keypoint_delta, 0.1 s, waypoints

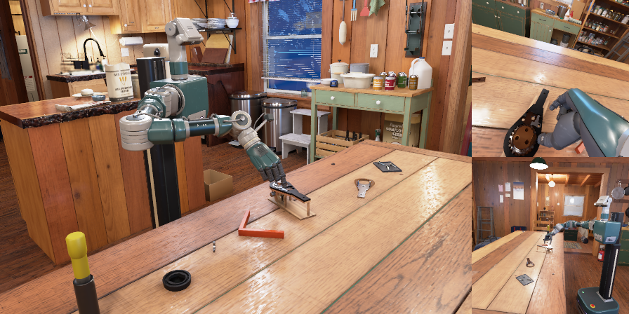R 117 457 1166, 30 94 19, 46 3 -89, 35, tips 15 14 126, 14 83 128, 6 44 74, -10 40 66, -21 39 59. Base. Camera 558, -1 30 95, 100 4 0

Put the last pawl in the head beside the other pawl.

R499501499487498534519500470t500475497i501522496m500500500r500500500l500500500 B500499500
